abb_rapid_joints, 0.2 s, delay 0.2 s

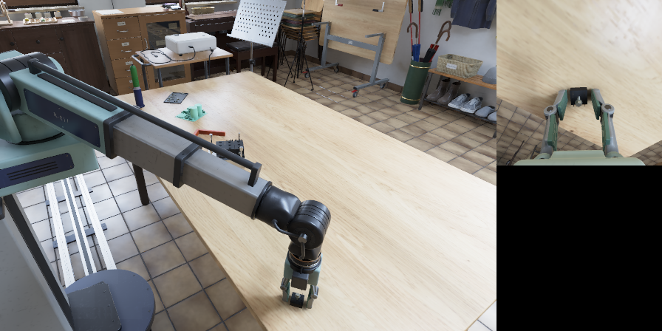R joints 59 77 149 147 0 -77 -97, 433 -630 777, 0 0 -100, 63 -78 0, 42. Torso joints 680. Base. Camera 91 -935 1428, 46 70 -55, 84 -55 1
MoveAbsJ [58.6,77.4,149.1,146.9,-0.1,-77.5,-97.4], vmax, fine, tool0;
g_MoveTo 42.2;
Set_torso [680.0];
Set_base [0.0,0.0,0.0];

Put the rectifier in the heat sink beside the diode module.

g_MoveTo 2.1;
